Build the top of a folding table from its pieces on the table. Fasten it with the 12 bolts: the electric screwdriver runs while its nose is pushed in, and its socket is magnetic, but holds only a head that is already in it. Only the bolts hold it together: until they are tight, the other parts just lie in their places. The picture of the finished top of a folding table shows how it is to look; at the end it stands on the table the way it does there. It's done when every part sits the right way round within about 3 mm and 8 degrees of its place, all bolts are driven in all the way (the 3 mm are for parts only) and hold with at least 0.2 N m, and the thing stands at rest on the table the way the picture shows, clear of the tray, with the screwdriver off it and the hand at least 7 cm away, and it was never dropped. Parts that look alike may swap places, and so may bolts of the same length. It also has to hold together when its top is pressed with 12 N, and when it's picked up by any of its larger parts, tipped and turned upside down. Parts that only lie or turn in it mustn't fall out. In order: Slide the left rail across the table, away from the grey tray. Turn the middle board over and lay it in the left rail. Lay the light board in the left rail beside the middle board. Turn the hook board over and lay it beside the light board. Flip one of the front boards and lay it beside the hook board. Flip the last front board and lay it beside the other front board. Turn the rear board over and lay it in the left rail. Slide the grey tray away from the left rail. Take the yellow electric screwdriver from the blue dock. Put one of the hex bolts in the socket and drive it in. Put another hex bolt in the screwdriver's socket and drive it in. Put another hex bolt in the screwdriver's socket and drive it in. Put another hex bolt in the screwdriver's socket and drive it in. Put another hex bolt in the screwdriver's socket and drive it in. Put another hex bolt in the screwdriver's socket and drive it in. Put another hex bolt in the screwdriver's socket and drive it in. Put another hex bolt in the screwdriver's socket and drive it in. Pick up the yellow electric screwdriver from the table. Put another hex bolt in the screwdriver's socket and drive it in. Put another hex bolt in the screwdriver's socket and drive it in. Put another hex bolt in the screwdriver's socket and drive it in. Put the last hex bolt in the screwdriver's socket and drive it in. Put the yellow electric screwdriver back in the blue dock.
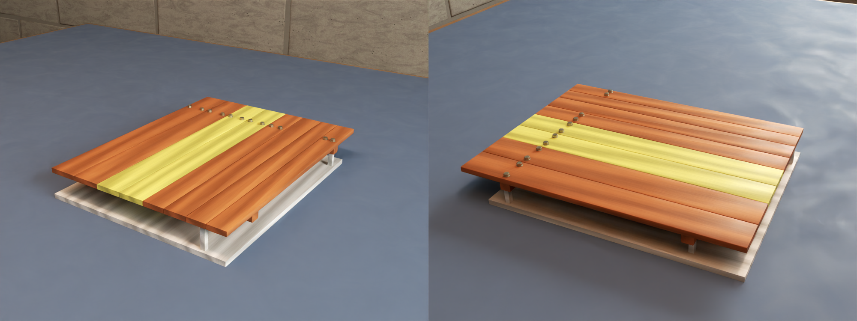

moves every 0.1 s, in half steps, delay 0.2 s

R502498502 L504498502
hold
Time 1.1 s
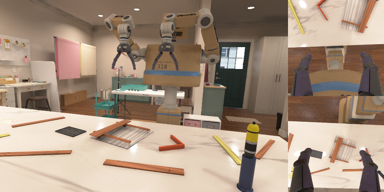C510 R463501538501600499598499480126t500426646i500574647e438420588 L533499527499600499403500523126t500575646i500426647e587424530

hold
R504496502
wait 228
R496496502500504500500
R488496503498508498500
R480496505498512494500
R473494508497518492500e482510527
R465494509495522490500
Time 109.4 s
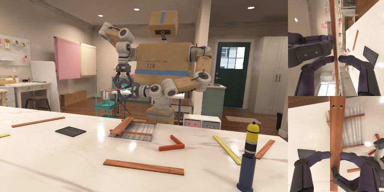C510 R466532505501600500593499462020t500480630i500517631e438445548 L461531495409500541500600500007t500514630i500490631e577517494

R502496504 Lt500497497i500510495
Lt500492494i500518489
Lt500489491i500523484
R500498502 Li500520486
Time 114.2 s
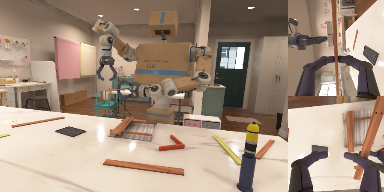C510 R440522514501600498594498467037t500473630i500526631e422437566 L461531495409501541500600498000t500510630i500493630e577517494

R498496504500404502500 L516498529417500538500e519490489
R502496502500398502500 L518498533409500541500
R502496502500398502500 L519496535405500543500
R504498502500398500500 L517496535403500543500
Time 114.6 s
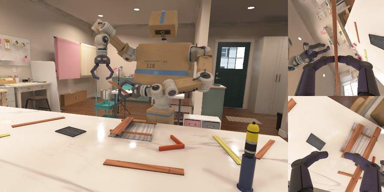C510 R435521515501600499596499527037t500473630i500526631e421435569 L463530501409501541480586453000t500510630i500493630e582516492

R502498502500396500500e500506494 L517496535401500546500
R502496502500398500500 L517498535403500543500
R502498502500396500500e500504494 L517498537401500546500
R502496502500398500500 L517496535403502543500
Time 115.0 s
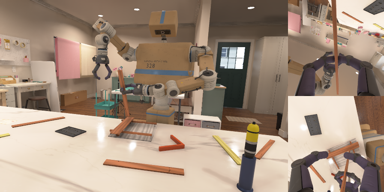C510 R437521515501600500551499586037t500473630i500526631e422434569 L468529510408501540462525411000t500510630i500493630e586514490

R502496502498396500500e502502496 L517498537401502544500
R502498504498396500500e498508496 L517498537401500546500
R502498504500398500500 L519498535403500545500
R508498499500404500500 L517496533407500543500e493480490
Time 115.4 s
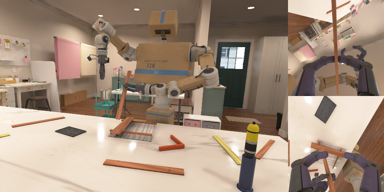C510 R438521516501600501476499597037t500473630i500526631e422434569 L471531519408501539466448422000t500510630i500493630e587510487

R518498495500412500500e509506485 L516496529415500538500
R535500487500432500500 L512498523434500529500
R553502478500450500500 L509498519449500522500
R572502469498472500500 L507498512471502514500
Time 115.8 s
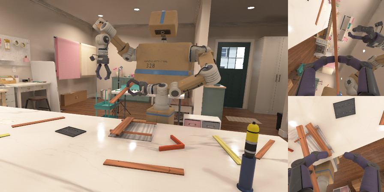C510 R440521518500600501419499559037t500473630i500526631e423434568 L475533526408500539490404475000t500510630i500493630e586506485

R586504464 L504496506488502507500
R588506463500498500500
R582504468
R566502475
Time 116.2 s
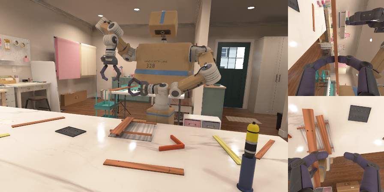C510 R453522512500600501407499537037t500473630i500526631e431435560 L476534528408499540501400499000t500510630i500493630e586506485

R547500482
R525498492
R512498499
hold
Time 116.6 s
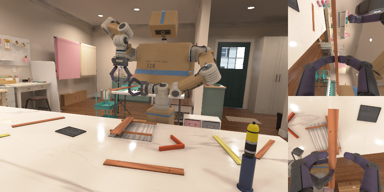C510 R467523506500600502407499537037t500473630i500526631e441436552 L476534528408499540501400499000t500510630i500493630e586506485

R500498502
hold
hold
hold
Li500520485
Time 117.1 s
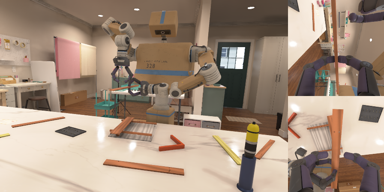C510 R469524505500600501407499537037t500473630i500526631e442436551 L476534528408499540500400499000t500510630i500493630e586506485

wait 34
R502498506
R505500512
R507504519
R512508531
R517514541
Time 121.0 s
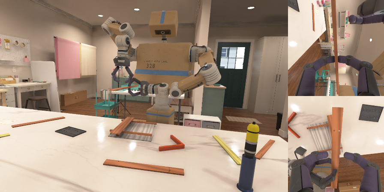C510 R469524507500600501407499537037t500473630i500526631e442436552 L476534528408499540500400499000t500510630i500493630e586506485

R517520543
R517522537
R512524527
R507524516
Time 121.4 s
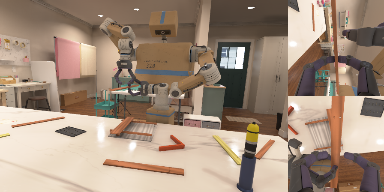C510 R473528514500600501407499537037t500473630i500526631e438437553 L476534528408499540500400499000t500510630i500493630e586506485

R503520508
R502514504
R502506502
hold
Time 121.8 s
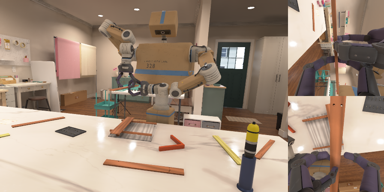C510 R474533517500600501407499537037t500473630i500526631e437440552 L476534528408499540500400499000t500510630i500493630e586506485

R500498502
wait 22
Lt500488492
hold
hold
hold
hold
hold
hold
hold
hold
hold
hold
R502500502
Rt500507500i500495500
R502500502
Ri500495500
